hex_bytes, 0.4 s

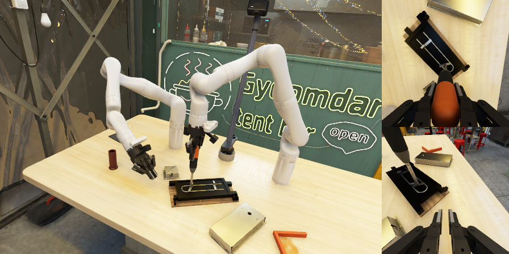R -127 621 815, 65 60 -46, -58 0 -81, 12. L 56 499 817, 0 100 0, -50 0 -86, 35. Camera 1484, 3 42 91, 100 -8 0

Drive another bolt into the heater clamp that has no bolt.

800800800800800800DC07F88197FB800800800B42
